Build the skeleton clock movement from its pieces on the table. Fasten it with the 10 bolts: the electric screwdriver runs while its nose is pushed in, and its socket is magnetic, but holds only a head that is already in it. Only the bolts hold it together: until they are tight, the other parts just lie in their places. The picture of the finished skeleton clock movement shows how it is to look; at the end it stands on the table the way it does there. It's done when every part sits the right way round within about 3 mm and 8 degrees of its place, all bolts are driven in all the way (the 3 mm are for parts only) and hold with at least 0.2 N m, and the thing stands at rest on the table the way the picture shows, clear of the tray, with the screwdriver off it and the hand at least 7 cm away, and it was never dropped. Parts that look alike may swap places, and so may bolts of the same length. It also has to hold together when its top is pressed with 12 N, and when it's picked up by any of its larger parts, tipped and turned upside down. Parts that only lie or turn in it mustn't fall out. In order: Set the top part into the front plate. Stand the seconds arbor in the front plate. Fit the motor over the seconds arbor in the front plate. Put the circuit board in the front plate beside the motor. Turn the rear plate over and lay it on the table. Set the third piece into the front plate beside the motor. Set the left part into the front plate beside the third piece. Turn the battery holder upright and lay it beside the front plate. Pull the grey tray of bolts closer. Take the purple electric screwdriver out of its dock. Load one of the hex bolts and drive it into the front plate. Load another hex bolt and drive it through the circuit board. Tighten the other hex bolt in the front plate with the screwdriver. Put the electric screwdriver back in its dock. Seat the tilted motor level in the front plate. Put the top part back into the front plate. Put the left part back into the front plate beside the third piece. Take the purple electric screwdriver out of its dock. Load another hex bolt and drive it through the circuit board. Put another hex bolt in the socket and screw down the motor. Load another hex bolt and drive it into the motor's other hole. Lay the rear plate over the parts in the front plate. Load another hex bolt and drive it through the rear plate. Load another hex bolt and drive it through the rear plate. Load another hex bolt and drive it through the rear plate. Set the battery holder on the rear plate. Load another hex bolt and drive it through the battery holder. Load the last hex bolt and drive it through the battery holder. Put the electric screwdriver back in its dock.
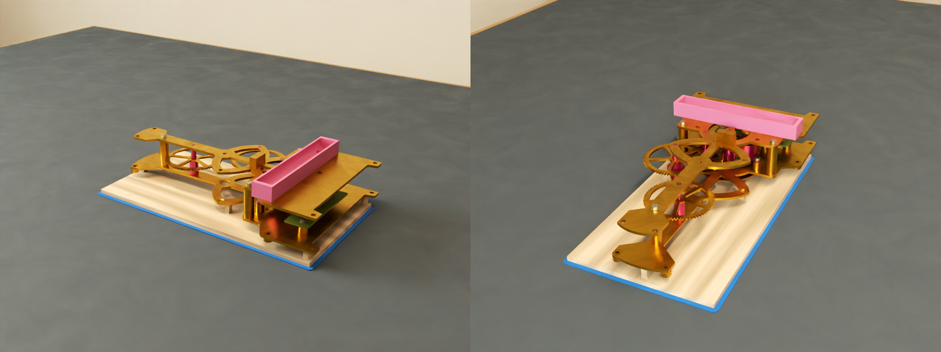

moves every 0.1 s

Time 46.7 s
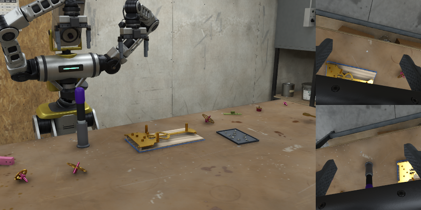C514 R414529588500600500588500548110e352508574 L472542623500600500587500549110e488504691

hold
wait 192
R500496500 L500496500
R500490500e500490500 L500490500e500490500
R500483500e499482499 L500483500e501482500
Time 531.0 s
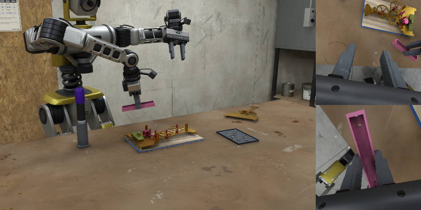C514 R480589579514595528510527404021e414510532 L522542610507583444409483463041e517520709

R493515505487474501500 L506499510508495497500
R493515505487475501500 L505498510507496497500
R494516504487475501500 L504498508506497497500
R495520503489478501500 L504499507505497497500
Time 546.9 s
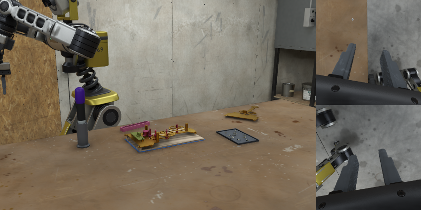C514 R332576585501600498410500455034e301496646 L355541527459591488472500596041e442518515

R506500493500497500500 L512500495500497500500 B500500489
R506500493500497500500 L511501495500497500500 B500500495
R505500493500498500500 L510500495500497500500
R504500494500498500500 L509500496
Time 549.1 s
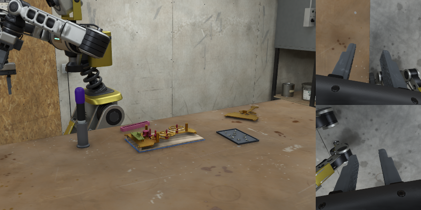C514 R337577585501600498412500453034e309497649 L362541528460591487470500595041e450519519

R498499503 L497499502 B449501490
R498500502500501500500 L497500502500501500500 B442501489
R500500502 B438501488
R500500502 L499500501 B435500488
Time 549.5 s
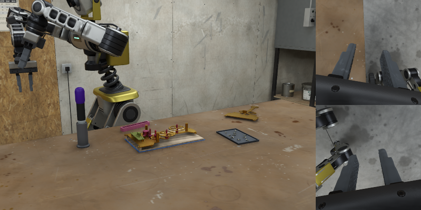C514 R354576601501600498410501457034e329497666 L377541543460591489474500597041e465519530

L498500501 B435500488
L499499501 B438501488
B443501489
L501500498 B449501490
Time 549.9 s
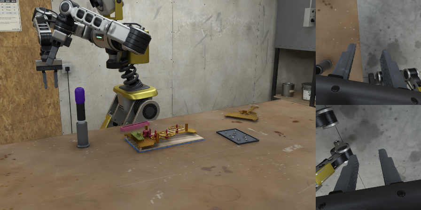C514 R379576619501600498408500461034e353497684 L399541561459591491478500598041e484519543

R500500499 B457500492
R501500498 L502501499 B468500494
R501501497500499500500 L502501498500499500500 B480500496
R501501496 L502501497 B491500498
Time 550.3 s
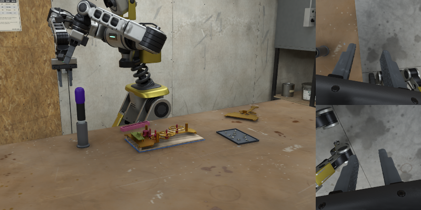C514 R391576627501600498407500463034e367497692 L410541568459591491480500598041e496519549

R501501496500499500500 L503501496500499500500 B499500503
R502500495500498500500 L506501496500498500500 B501500512
R505500492500497500500 L511500494500497500500 B500500522
R508500490500496500500 L516500493500496500500 B499500531
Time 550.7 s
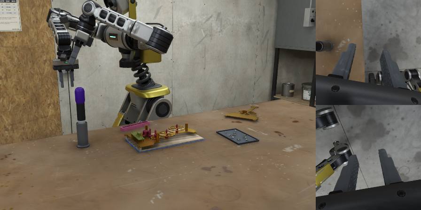C514 R395576623501600498410500457034e367498687 L417541565459591488473500596041e504519551

R509500490500496500500 L517500493500496500500 B500500539
R508500490500496500500 L516500494500496500500 B500500547
R508500491500496500500 L515500495500496500500 B500500555
R509500492500497500500 L516500496500497500500 B499500562
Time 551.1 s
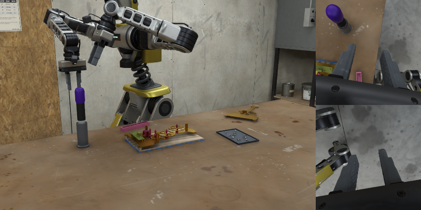C514 R407576609502600498420500440034e370499668 L441541557462590480455500589041e528519561

R509500493500497500500 L514500497500497500500 B499500568
R507500494500497500500 L512500498500497500500 B500500572
R506500496500497500500 L511500499500497500500 B500500576
R505500497 L509500500 B500500579
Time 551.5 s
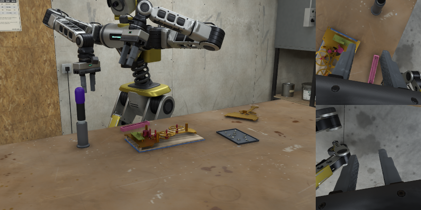C514 R427576596502600499439501421034e377500645 L473541554468590471433500574041e557519581

R505500498499499500500 L507500501500499500500 B500500580
R503500499499499500500 L505500501500499500500 B500500581
R501500499500499500500 B500500581
B500500579
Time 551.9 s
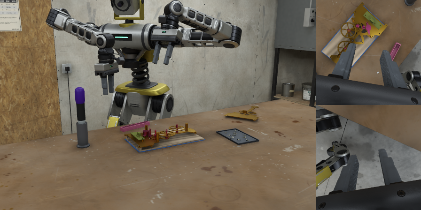C514 R447576589502600499458500409034e389500623 L502541559476590465418500557041e579519608

R499500500 L499500499 B500500576
R497500501500501500500 L496500498 B500500572
R495500501500502500500 L494500498501501499500 B500500568
R494500500500502500500 L493500497501502500500 B500500562
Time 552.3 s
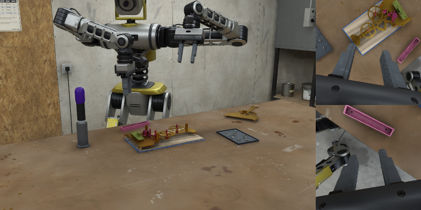C514 R467576586502600500479500402034e402500608 L527541569484590460407500538041e591519632

R493500500500502500500 L492500495500502500500 B500500556
R491500500500502500500 L490500494500503500500 B500500548
R490500499500503500500 L488500493500503500500 B500500540
R489500499500504500500 L487500492500503500500 B500500532
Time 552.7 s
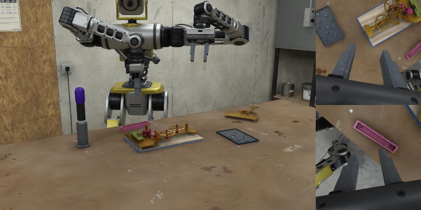C514 R479576587502600500492500400034e410499599 L540541577489591459403500526041e596519646

R488500499500504500500 L487500491500504500500 B500500523
R487500499500504500500 L487500490500504500500 B500500513
R487500498500504500500 L485500489500504500500
R488500498500504500500 L486500490500504500500
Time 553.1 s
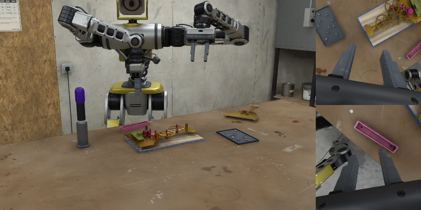C514 R478576587502600500491500400034e409498596 L540541577489591459404500526041e595519644

R491500499 L490500493500503500500
R495500500500501500500 L495500497
L498500499
hold
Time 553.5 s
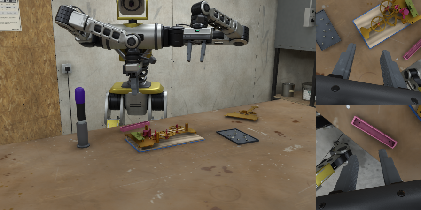C514 R476576587502600500489500401034e407498597 L537541575488591460404500529041e594519640

hold
R499500500
L500500500
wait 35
L503503499501499500540
L510512494503495500540
